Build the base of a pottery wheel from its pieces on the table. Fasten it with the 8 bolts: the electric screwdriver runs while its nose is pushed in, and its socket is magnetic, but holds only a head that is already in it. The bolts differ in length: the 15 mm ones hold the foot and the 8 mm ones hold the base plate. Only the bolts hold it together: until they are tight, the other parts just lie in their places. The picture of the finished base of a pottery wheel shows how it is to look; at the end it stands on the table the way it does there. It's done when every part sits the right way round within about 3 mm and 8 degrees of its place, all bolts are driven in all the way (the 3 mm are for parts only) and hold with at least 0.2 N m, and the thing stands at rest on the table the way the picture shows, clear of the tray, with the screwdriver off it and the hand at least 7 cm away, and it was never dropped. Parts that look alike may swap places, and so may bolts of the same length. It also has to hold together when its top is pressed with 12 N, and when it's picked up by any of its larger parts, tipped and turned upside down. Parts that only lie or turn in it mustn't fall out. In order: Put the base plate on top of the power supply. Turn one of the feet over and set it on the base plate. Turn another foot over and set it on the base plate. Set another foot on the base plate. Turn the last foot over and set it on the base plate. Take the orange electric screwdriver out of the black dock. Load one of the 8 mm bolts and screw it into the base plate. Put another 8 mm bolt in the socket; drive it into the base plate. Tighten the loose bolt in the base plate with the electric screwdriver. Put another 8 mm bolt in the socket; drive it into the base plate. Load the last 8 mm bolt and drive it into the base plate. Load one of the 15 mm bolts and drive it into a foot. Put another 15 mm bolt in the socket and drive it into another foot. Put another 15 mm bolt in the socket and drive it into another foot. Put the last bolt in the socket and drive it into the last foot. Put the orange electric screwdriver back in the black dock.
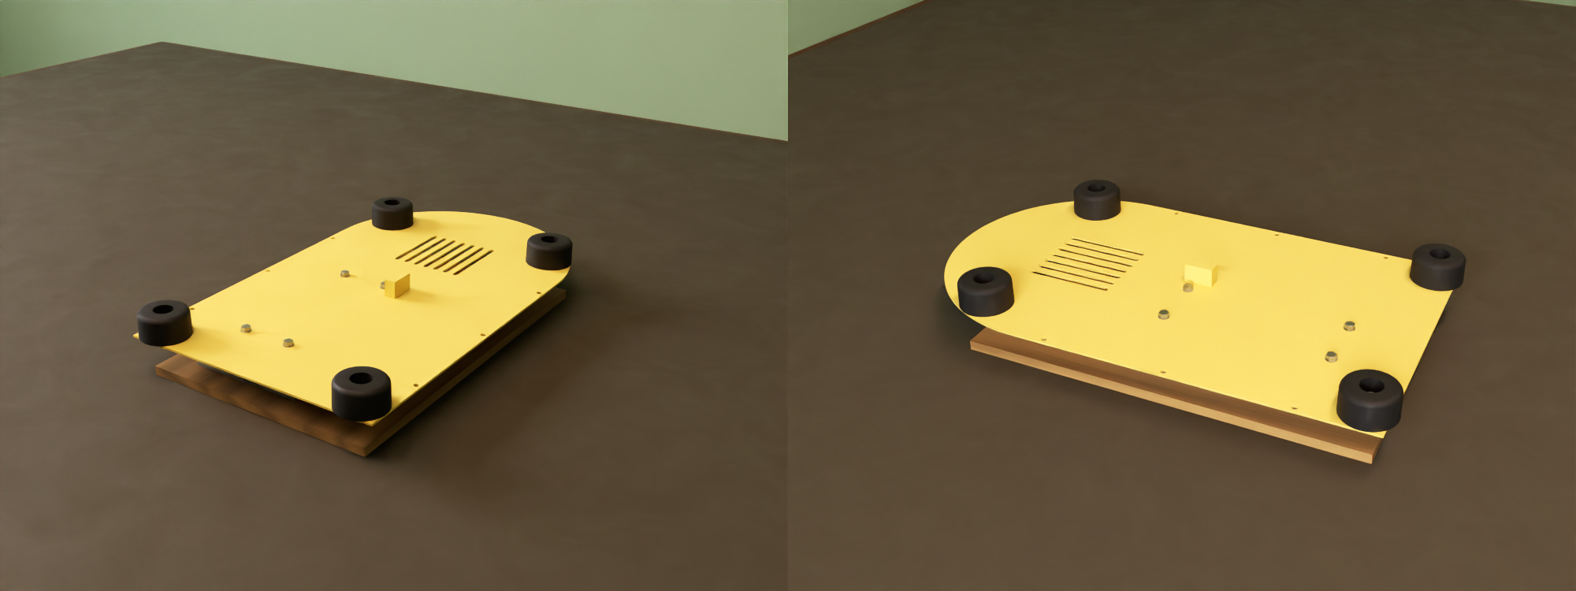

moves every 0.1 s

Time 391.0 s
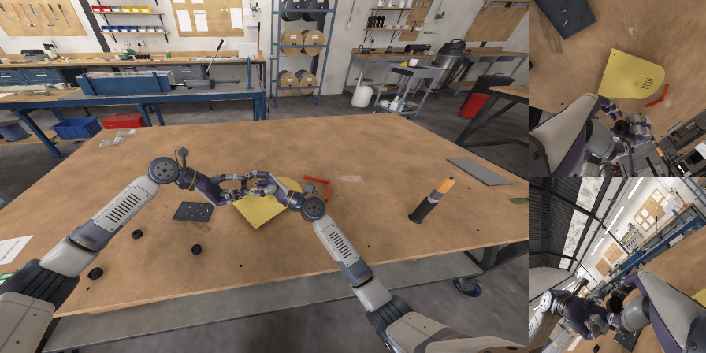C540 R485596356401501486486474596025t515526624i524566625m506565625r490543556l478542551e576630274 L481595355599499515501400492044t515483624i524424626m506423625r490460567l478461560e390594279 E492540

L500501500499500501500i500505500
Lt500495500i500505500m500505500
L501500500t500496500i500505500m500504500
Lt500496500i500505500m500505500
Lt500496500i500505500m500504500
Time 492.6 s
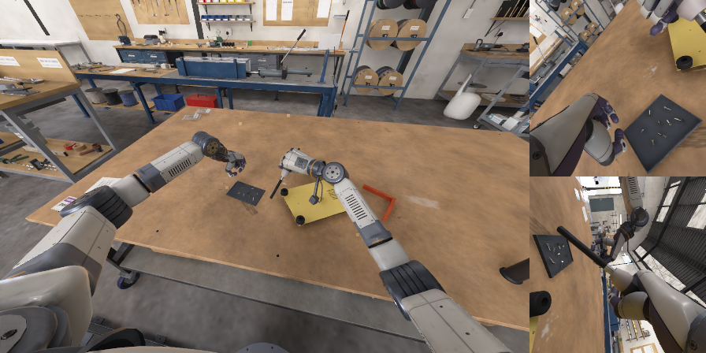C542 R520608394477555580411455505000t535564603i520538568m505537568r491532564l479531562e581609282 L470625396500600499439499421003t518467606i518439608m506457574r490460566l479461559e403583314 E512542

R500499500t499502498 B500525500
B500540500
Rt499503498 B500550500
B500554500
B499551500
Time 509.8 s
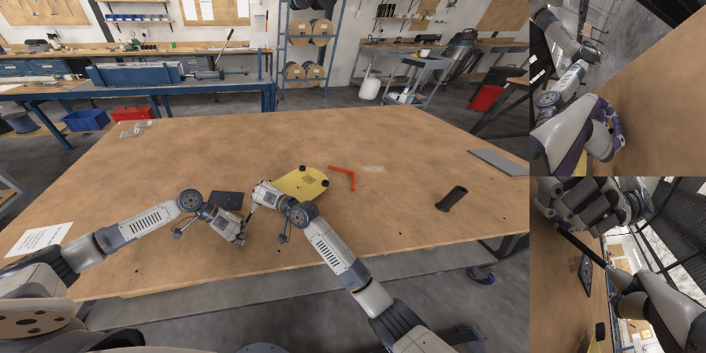C542 R493624368477555580411455505000t534565601i520538568m505537568r491533564l479531562e574624266 L478643334537587533427505568000t518459606i519447608m506455563r490457556l478458551e384597284 E512542

R500499498t499504499
R499500498m500509490
R498503497
R496504497t499502499
R496505496t500501499 Li500503499
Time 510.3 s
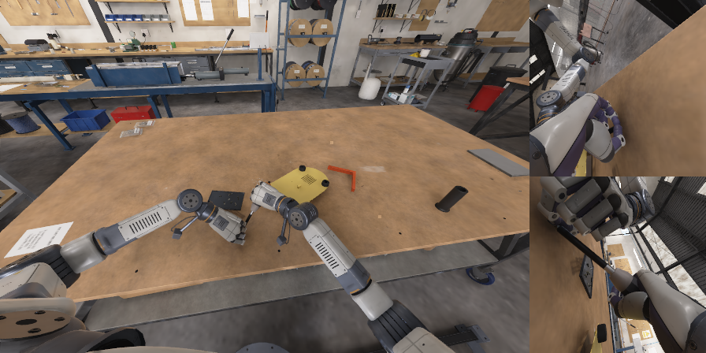C542 R492625367477555580411455505000t535565603i520538568m505537568r491533564l479531562e573625265 L478644333537587533427505568000t518459606i519447608m506455563r490457556l478458551e384597284 E512542

R495506496
R495507496
R496507496t499502498m500509489 L501499501
hold
hold
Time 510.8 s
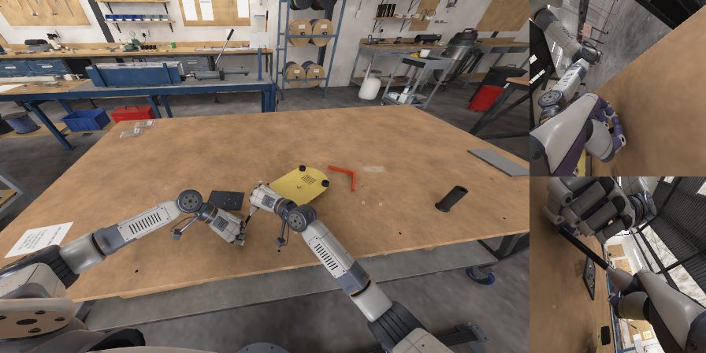C542 R491627366476556580411454505000t535564602i520538568m505537568r491532564l478531562e573625265 L477644333537587533427505568000t519460606i519447608m506455563r490457556l478458551e384597283 E512542

hold
R498502498t499502498
R499500499
R500499499t498503498 Lt499497498i500502499
R500499499 Lt500501500i500501500
R500499499 Lt500502500i500498500
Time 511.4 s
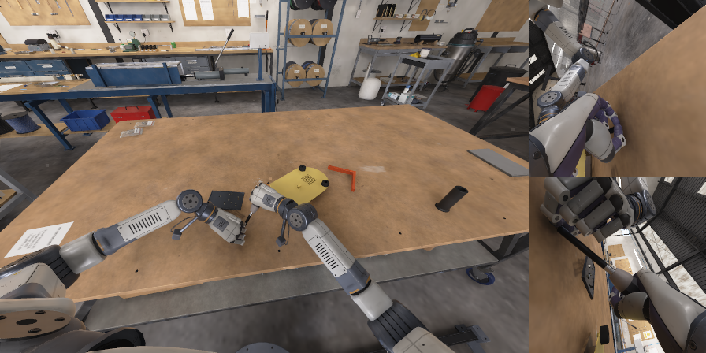C542 R492626367476556580411455505000t534565601i520538568m505537568r491532564l478531562e573625265 L478644333537587533427505568000t519460606i519447608m506455563r490457556l478458551e384597283 E512542

R500499499t499503499m501509490 Lt500505500i499495500
R500499500 L501498501t500502500i500498500
R501498500i501509489 Lt499503500i499497500
R502497501 L501497500t499503500i500496500m500501505r500501502l501502502
R503495502 L500494500m500502507r500502506l501503503
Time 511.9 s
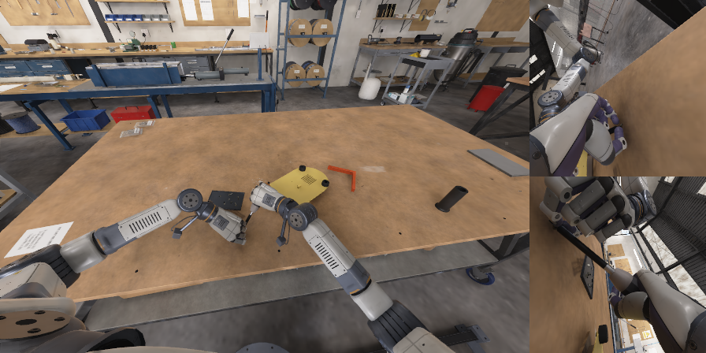C542 R492626367477555580411455505000t534565602i520538568m506537568r491532564l479531562e574625265 L478643334537587533427505568000t519464606i518442608m506456564r490457557l478459552e384597284 E512542

R503494503 L500488500m500502508r500501504l501502505
R504493504m499509489 L500482500t499501500m500500506r500501503
R504493504t499504498 L500478500m500499504r500500502l500500503
R504495504 L499478500m500499503
R502497502 L500483500r500500502l500500502
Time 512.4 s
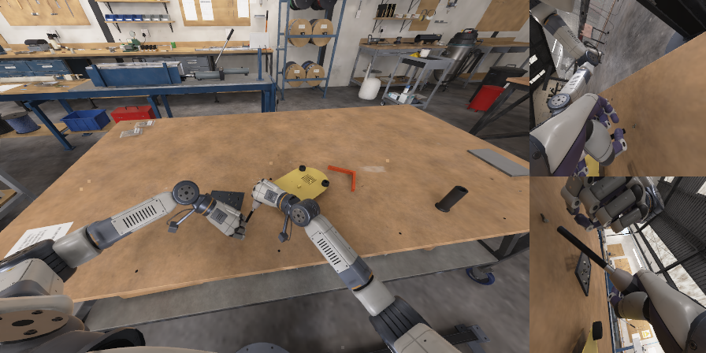C542 R494623369477555580411455505000t534565602i520538568m505537568r491532564l479531562e575624267 L478634334537587533427505568003t518466606i519439608m506457574r490459563l479461557e383594285 E512542

Lt500500501r500500502
R500499500t499503498 Lr500500502l500500502
Rt500502499 L500500499r500500502
Rt500501499i501509490
Lr500501501
Rt499502498m500509490
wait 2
Rt499503498
Rr498510488 L499499499
L498496498
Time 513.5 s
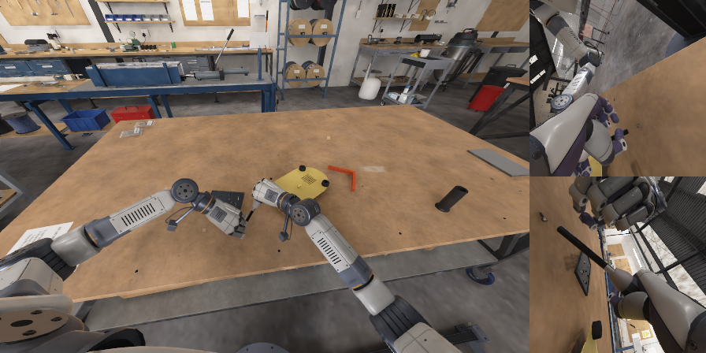C542 R494623369477555580411455505000t535565602i520538568m505537568r491532564l479531562e575623267 L478632333537587533427505568003t518466607i519439608m506457574r490460566l478461559e382593285 E512542

L497493497
L496491497
Rt498503498 L496491497
L497493497
Rr499510488 L498496498
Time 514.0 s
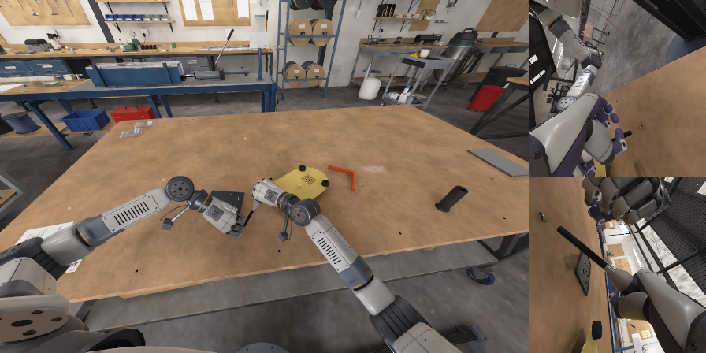C542 R494623369477555580411455505000t534565602i520538568m505537568r490532564l479531562e575623267 L476629332537587533427505568003t518466607i519439608m506457574r490460566l478461559e380591284 E512542

L499498499
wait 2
Rt499504499
hold
R502498502 L500500501499499500500
R505495505t499504497 L500500502498497500500
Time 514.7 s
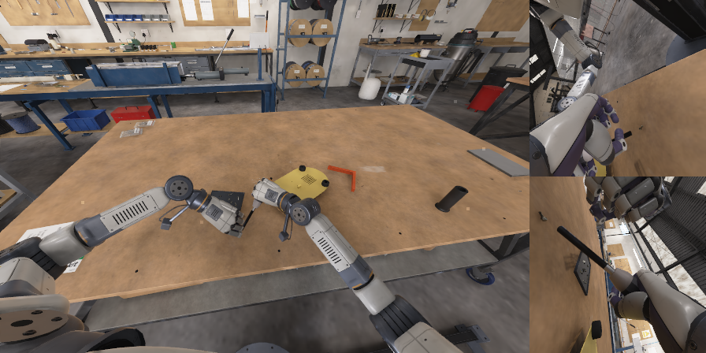C542 R494623369477555580411455505000t534565603i520538568m505537568r491532564l479531562e575623267 L476628332537587533427505568003t518466607i519439608m506457574r490460566l478461559e380591284 E512542

R511489511r499510488 L501500503495492501500
R516483518 L501500505493487502500
R521479524e510483519 L502500508490482502500
R525476528499500499500t499504497 L502501511488478502500
R525474528 L502501512486476502500
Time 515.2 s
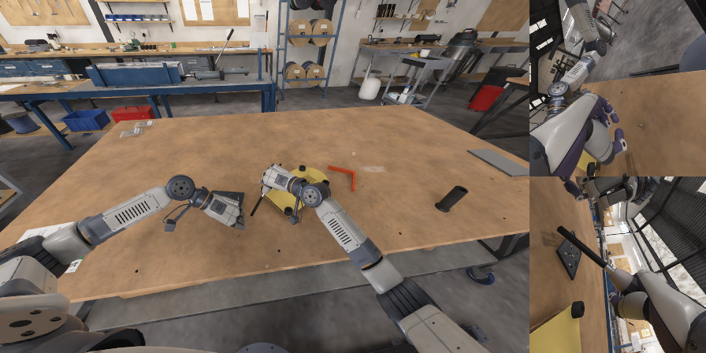C542 R504614380477556580411455506000t534565602i520538568m505537568r491532564l479531562e579616275 L476629336525593527411512543003t518466607i519439608m506457574r490460566l478461559e381591285 E512542

R523476526 L501500512485475503500
R518481520 L501500512485474503500e502497507
R512487514 L501500512485474503500
R507493507l499508485 L501501513486475503500
R503496503 L501501513485475503500
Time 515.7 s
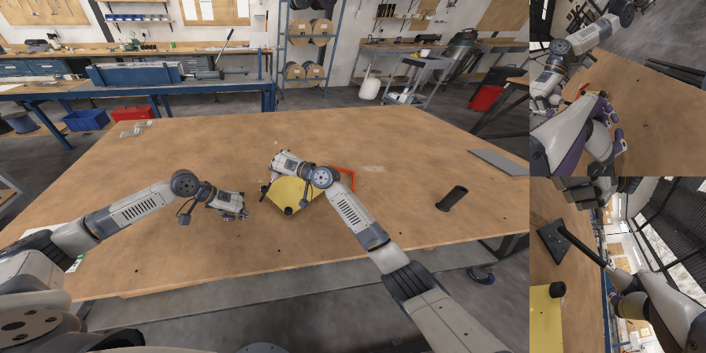C542 R511606388477556580411455506000t534565602i520538568m505537568r491532564l478531562e582609281 L476629341511599509401512498003t518466607i519439608m506457574r490460566l478461559e383590289 E512542

L500501512486476503500
Rl500508485 L500500510488479502500
L500501508491483502500
L500501505494488501500
L500500503497493501500
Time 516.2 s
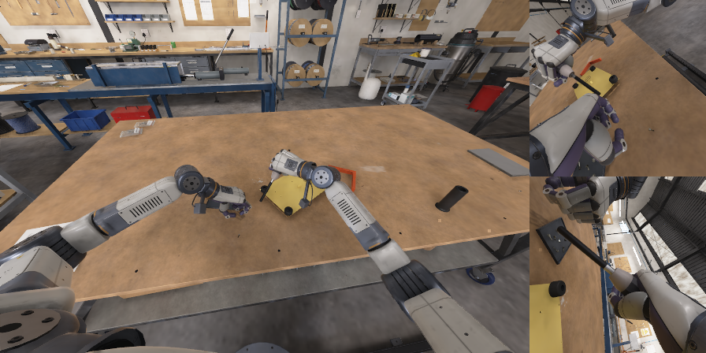C542 R511606388477556580411455506000t534565602i520538568m505537568r491532564l478531562e582609281 L476630345508600495406505467003t518466607i519439608m506457574r490460566l478461559e385591291 E512542

hold
hold
hold
hold
Rr500510488
hold
Rt498504497l500508485
Rr499510488
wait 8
Rt499503498r498510488
hold
hold
hold
hold
Ri502509490
hold
hold
Rt500501500
Rr499510488
hold
Rt499501499
Rl501508485
L500500499500501500500
L500500498500503500500
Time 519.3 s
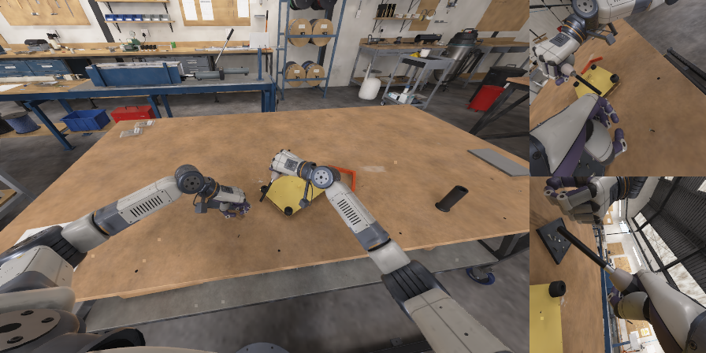C542 R511606388477556580411455506000t535564602i520538568m505537568r491532564l479531562e582609281 L476630345507600495406505466003t518466607i519439608m506457574r490460566l478461559e385591291 E512542

Ri501509490l500508485 L501501496499508500500
L501501494500514500500
L502502491500519500500
L502503489500524500500
Rt499502499 L502503487499528500500
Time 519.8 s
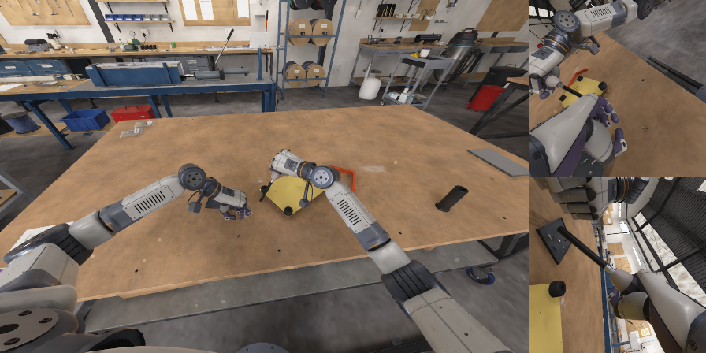C542 R511606388477556580411455506000t535564602i520538568m505537568r491532564l479531562e582609281 L477630341506600493401505491003t518466607i519439608m506457574r490460566l478461559e388592294 E512542

L502503487499530500500
L502503487500528500500
Rt499503499i501509490 L502502488500526500500
L501501490500521500500
L501501493500515500500
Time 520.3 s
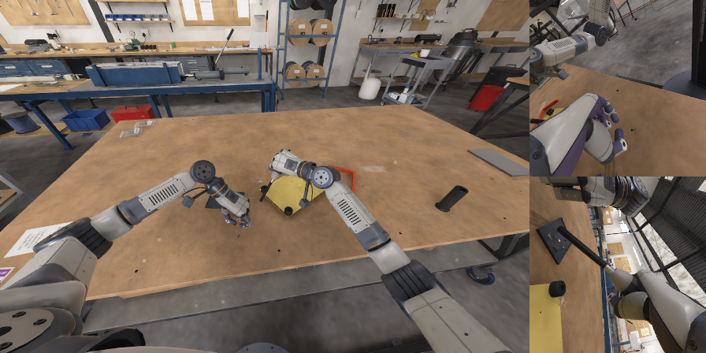C542 R511606388477556580411455506000t535564603i520538568m505537568r491532564l479531562e582609281 L477631335502600491407506537003t518466607i519439608m506457574r490460566l478461559e394594299 E512542

Rt498503498 L501501496499509500500
L500501498
L500500499
Rt499502499 L500500499500500500500
Rt500501499
Ri500509489l499508485
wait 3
Rt499502499i501509490r500511488l500508485
hold
hold
Rt499503499
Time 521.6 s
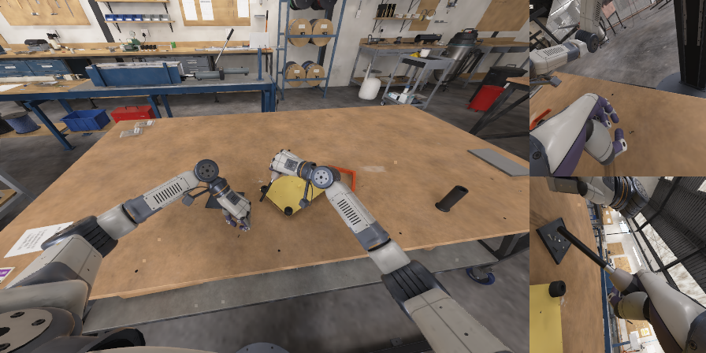C542 R511606388477556580411455506000t535564602i520538568m505537568r491532564l478531562e582609281 L478632334502599490410506544003t518466607i519439608m506457574r490460566l478461559e396595300 E512542

Rt499503498 L499505499
Rr499510488 L498511497501501500500
Ri502509490 L497519495
Rt499503498 L497524494
L497523496
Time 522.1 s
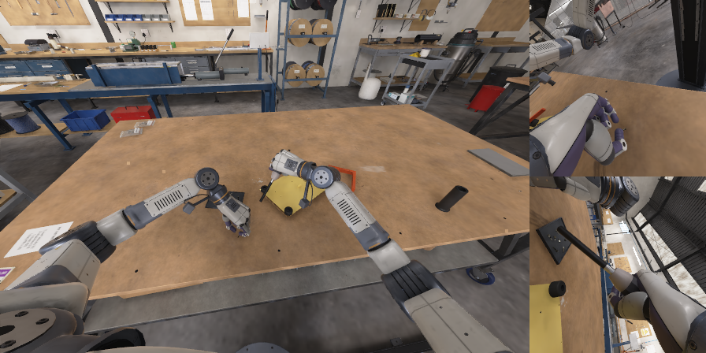C542 R511606388477556580411455506000t535565602i520538568m505537568r491532564l478531562e582609281 L476640332502600491411506545003t518466607i519439608m506457574r490460566l478461559e395597298 E512542

Rt499502499r498510488l500508485 L498518498
Rt500501500 L500511500
Ri501509490 L501506500
hold
L500501499
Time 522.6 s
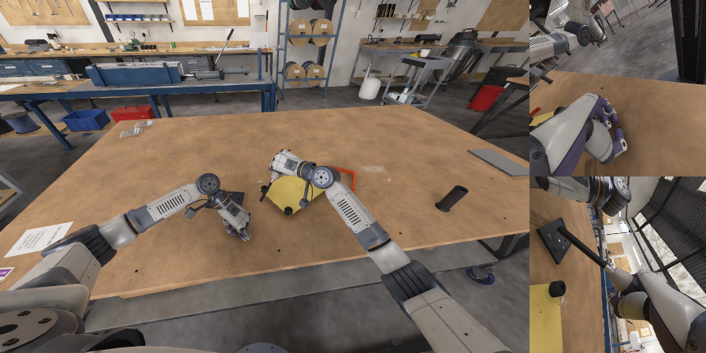C542 R511606388477556580411455506000t535564603i520538568m505537568r491532564l478531562e582609281 L476644332502600491411506545003t518466607i519439608m506457574r490460566l478461559e395598297 E512542

hold
Rt499502498
hold
Rt498502498
Rt498502498 L500500500
L500501500
Rt499503499 L500502500
L500502500
Rr499511489 L500502500t500498499i500503499m500500499r500500499l501500499
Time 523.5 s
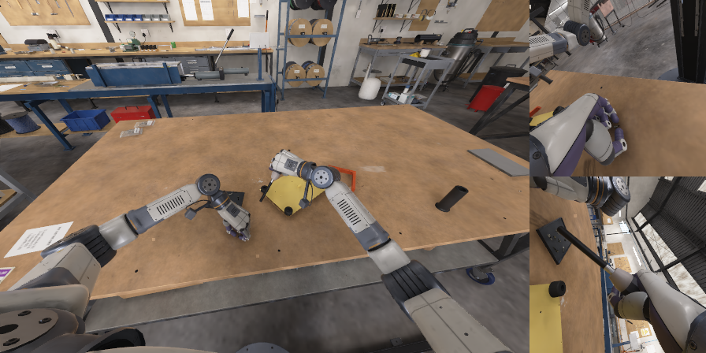C542 R511606388477556580411455506000t535565602i520538568m505537568r491532564l478531562e582609282 L476645332502600491411506545003t518466606i519440608m506457574r490460566l478461559e395599297 E512542

Lt500497499m500500497r500500497l501500497
hold
Lt500498499i500502499m500500497r500500497l500500497
Rt499504498 Lm500500497r500500497
Rl501508485 Li500501500m500500497l500499498
Rt499503498 Lt500499500m500500497r500499498
Rt499501499 L500501500i500501500l500499499
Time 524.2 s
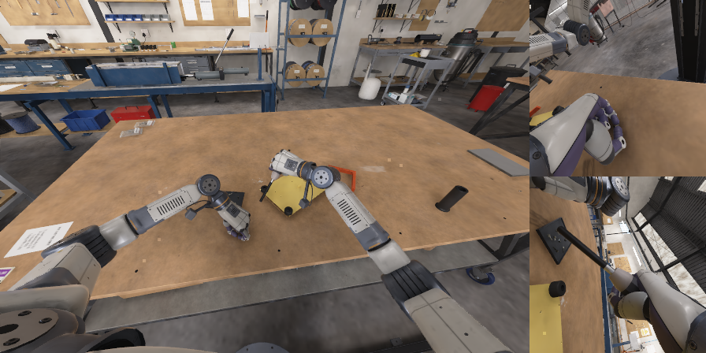C542 R511606388477556580411455506000t535565603i520538568m505537568r491533564l479531562e582609281 L476645332502600491411506545000t518463605i519443607m507456568r490460561l479460555e395599297 E512542

Rt500501499l500508485 Lt500499500m500499498r500499499l500499499
Rr499510488 Li500501500r500499499
Li500501500
hold
L500501500t500499501
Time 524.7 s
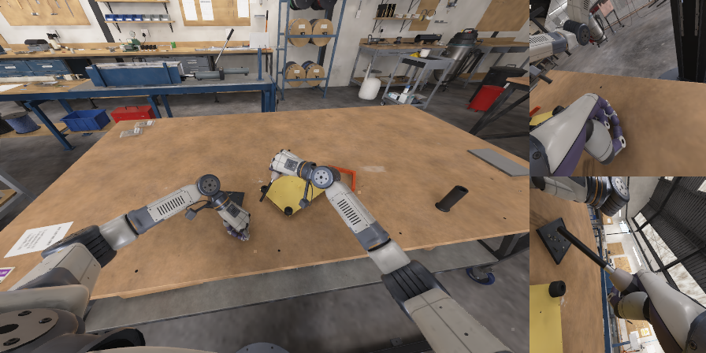C542 R511606388477556580411455506000t535564603i520538568m505537568r491532564l479531562e582609282 L476645332502600491411506545000t518462604i519445607m507456566r490459559l479459554e395599297 E512542

Rt499502498 Li500501500
hold
Rt498503498 Lt500499500
L500502499i500501500
hold
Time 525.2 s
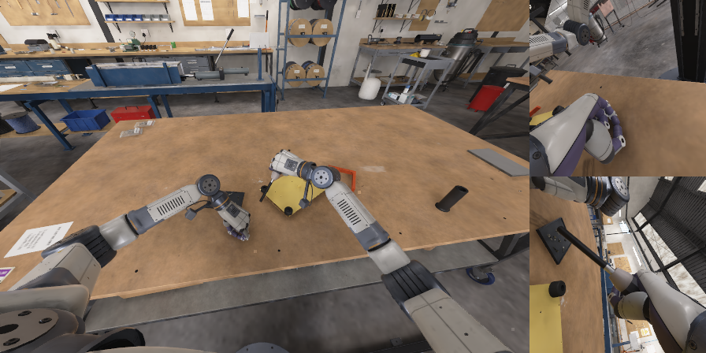C542 R511606388477556580411455506000t534565602i520538568m505537568r491532564l479531562e582609282 L476645332502600491411506545000t518460604i519446606m507456566r490459559l479459554e395599297 E512542

hold
Lt500499501
Le508514493
Rt499503499 L500500500t500498500i500502500m500500499r500499499l500500499
L500499500i500502499m500500498r500499498
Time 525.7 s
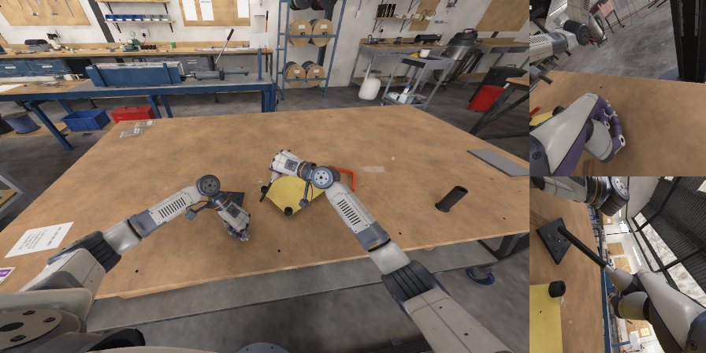C542 R511607388477556580411455506000t534565602i520538568m505537568r491532564l479531562e582609281 L476645332502600491411506545000t518460605i519446607m507456566r490458559l478459553e397602295 E512542

Rt499504498 L500496500t500497499i500503499l500499498
Rt499502499m500509489 L500491501m500500498r500499498
Rt500501499l499508485 L501486502
L502481503
L503480504m500499499r499500499l500500499
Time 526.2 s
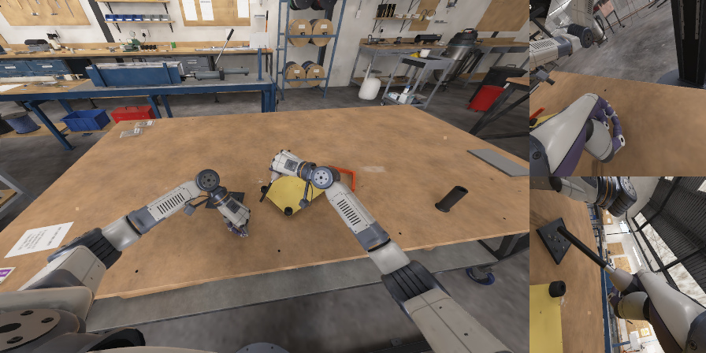C542 R511607388477556580411455506000t535564603i520538568m506537568r491532564l478531562e582609281 L477639333502600491411506545000t518459605i519446607m507456563r490457557l478458551e397601296 E512542

R500499500i500509490 L503482505
Rl500508485 L502488504
Rt499502499
hold
Rt499503498i501509490
hold
Rm500509490
R498501497t499503498 L500500499501501499500
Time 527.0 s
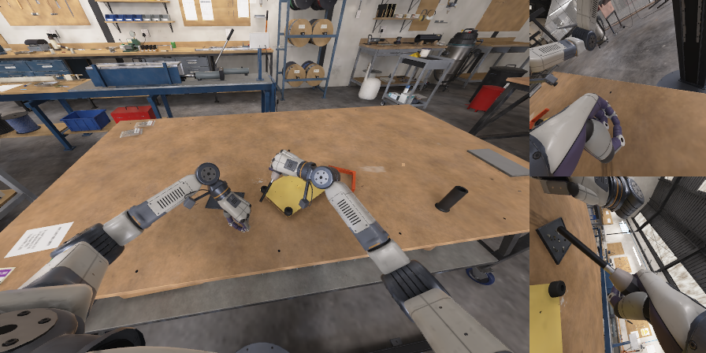C542 R511607388477556580411455506000t535565602i520538568m506537568r491532564l478531562e582609281 L477635335502600491411506545000t518459605i519446607m507455563r489457556l478458551e398600298 E512542

R495504494 L500500499504502498500
R492509490 L499500498508504495500
R488511486 L499501497511506493500
R485513483i502509490 L498502496515508490500
R483515481 L498503496519510487500t501497499
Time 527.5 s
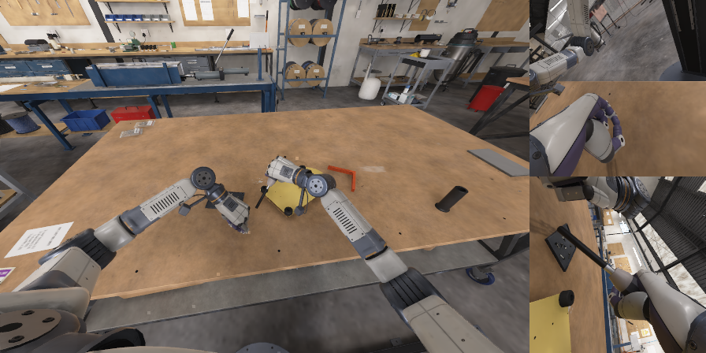C542 R506611383477556580411455506000t535565602i520538568m506537568r491532564l478531562e581613278 L477636334511599505415507553000t518459605i519446607m507455563r489457556l478458551e394600294 E512542

R483516481 L498503496520510486500
R482517480 L499504496519510487500i501503499
R483517480t499501499 L499508497516508489500i501504498
R484515481 L499513498513507491500
R487512484t500501500 L499515498509504494500t500496498
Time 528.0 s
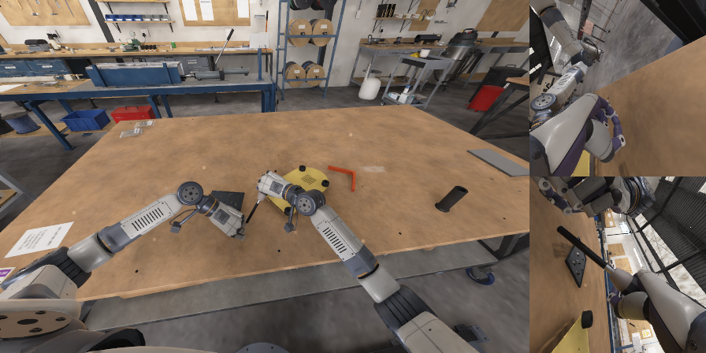C542 R498619373477556580411455506000t535564602i520538568m506537568r491532564l478531562e577620271 L478639334534589530426505567000t518459606i519446607m507455563r489457556l478458551e387601283 E512542

R489510487 L500515499504502497500
R492509490 L500512500501501499500
R493507492t499502499l501508485 L500507500
R495505494499499500500m499509490 L500503500
R497503496t498503498 L500501499
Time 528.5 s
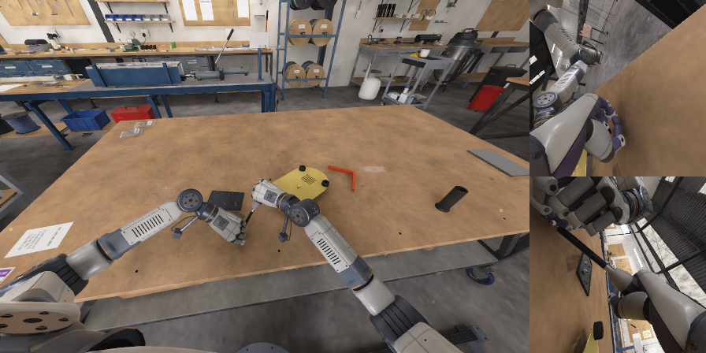C542 R493624368477556580411455505000t535564603i520538568m505537568r491532564l479531562e575623267 L478644334537587533427505569000t518459606i519446607m507455563r489457556l478458551e386603281 E512542

R499502498499500500500i501509491l500508485 L500500499
hold
Rt500502499
Rm500509490
Ri501509490
hold
Rt499502498
hold
Rt498503498
Rl500508485
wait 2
Rm500509490
Rt499503498
hold
R499499499
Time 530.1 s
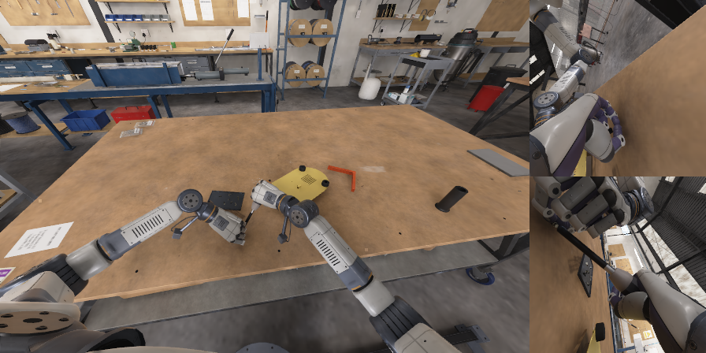C542 R493624368477556580411455505000t534565602i520538568m505537568r491532564l479531562e575623267 L478644333537587533427505569000t518459606i519446607m507455563r489457556l478458551e386603281 E512542

R499500498
hold
R499501499t499504498
R499501498l499508485
R497503497
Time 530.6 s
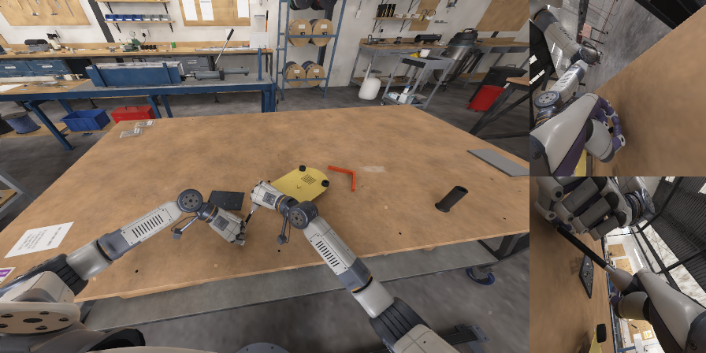C542 R492625367477556580411455505000t534565602i520538568m505537568r491532564l478531562e574624266 L478644333537587533427505569000t518459606i519446607m507455563r489457556l478458551e386603281 E512542

R497504496
R496506496e495504495
R496507496l500508485
R495507496 L501499501
R496506496
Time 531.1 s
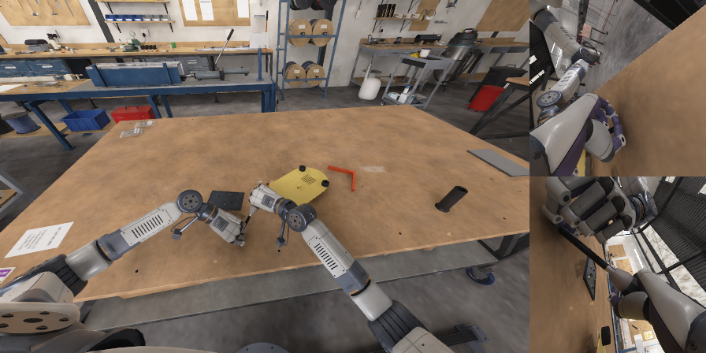C542 R491627366476556579411455505000t534565602i520538568m505537568r491532564l478531562e573625265 L477644333537587533427505569000t519459606i519447607m507455563r489457556l478458551e386603281 E512542

hold
Rt499504497
hold
R499501498
R500499499 Lt499497499
R501498500 Lt500499499i500501499
R501498500 Lt500501500i500499500
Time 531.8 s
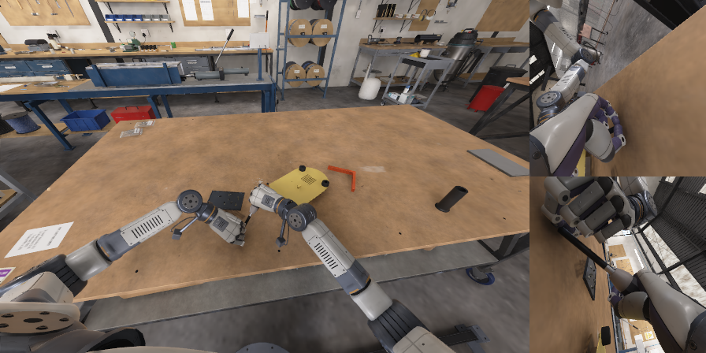C542 R491627366476556579411455505000t534565602i520538568m505537568r491532564l478531561e574625265 L477644333537587533427505569000t519459606i519446607m507455563r489457556l478458551e386603281 E512542

R501498499 Lt500503500i500497500
R500498499l501508485 L501498502t500501500i500499500
R500498500 Lt500502500i500498500
R501498500 L500498501t500504500i500496500
R502497501 L500496501t500505501
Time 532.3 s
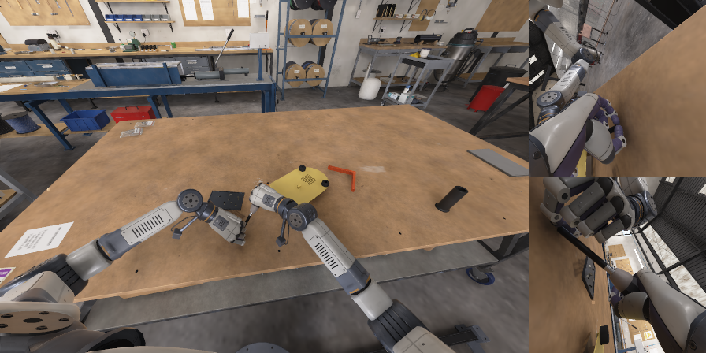C542 R492626367477556579411455505000t534565602i520538568m505537568r491532564l479531562e574625265 L478643333537587533427505569000t519462606i519443607m507455563r489457556l478458551e386603281 E512542

R503495502 L501492500t499503500i499496500
R504493504l500508485 L500487499m500501502r500501502l500501501
R505493505 L500481499t499500500i499499501m500502506l500501504
R504494504 L500478500m500502507r500502506l500501503
R503496503 L500478500t499501501m500501507r500501504l501501505
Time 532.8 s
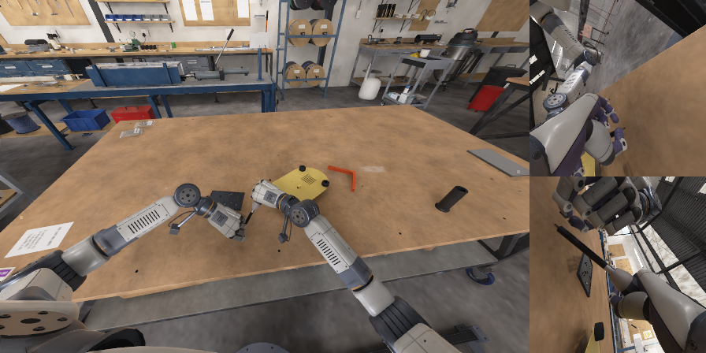C542 R493624368477556580411455505000t534565602i520538568m505537568r491532564l479531562e575623267 L478637333537587533427505568002t518465606i518439608m507456566r490458558l478459553e386600282 E512542

L500485500m499500506l501500503
Lr500500502l500500503
Rm501509490 Lm500500502l500500502
Rt499504497 Lm500500501r500500502
Lr500500502l501500501
Rm500509490 Lr500500502l501500501
Lr500500502
